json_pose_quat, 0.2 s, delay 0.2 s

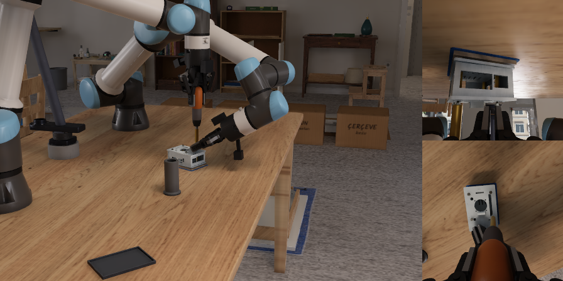R 456 21 213, -1 -1 -100, 50 86 -1, 34. L 472 -18 74, -86 4 -51, -5 -100 0, 4. Camera 910 -1527 524, -25 93 -27, 97 26 0
{"right": {"position": [0.456, 0.021, 0.213], "rotation": [0.006, -0.261, -0.965, 0.005], "gripper": 0.034}, "left": {"position": [0.472, -0.018, 0.074], "rotation": [0.012, -0.868, 0.021, 0.496], "gripper": 0.004}}

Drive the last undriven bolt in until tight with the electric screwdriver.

{"right": {"position": [0.455, 0.021, 0.207], "rotation": [0.004, -0.261, -0.965, 0.007], "gripper": 0.000}, "left": {"gripper": 0.007}}
